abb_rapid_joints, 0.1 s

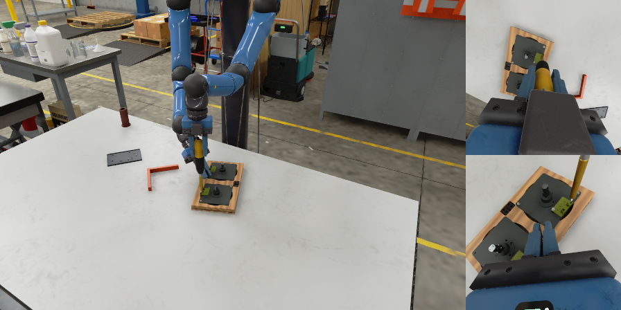R joints -27 31 49 36 -43 129, 630 168 57, 38 64 -67, 86 -51 0, 8. L joints -4 48 61 -4 -101 25, 719 190 221, 14 6 -99, 38 -92 0, 31. Torso joints 687. Base. Camera 1494 615 791, -78 -30 -55, -37 93 1
T_ROB_R: MoveAbsJ [-27.3,30.8,49.0,36.0,-42.5,128.9], vmax, fine, tool0;
T_ROB_R: g_MoveTo 7.5;
T_ROB_L: MoveAbsJ [-3.8,47.9,60.9,-4.3,-100.6,25.3], vmax, fine, tool0;
T_ROB_L: g_MoveTo 30.7;
Set_torso [687.0];
Set_base [0.0,0.0,0.0];

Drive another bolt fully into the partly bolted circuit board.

T_ROB_R: MoveAbsJ [-27.3,30.7,49.2,36.0,-42.6,128.9], vmax, fine, tool0;
T_ROB_R: g_MoveTo 8.8;
T_ROB_L: MoveAbsJ [-3.7,47.6,61.0,-4.3,-100.4,25.3], vmax, fine, tool0;
T_ROB_L: g_MoveTo 0.0;
Set_base [0.0,-0.1,0.0];
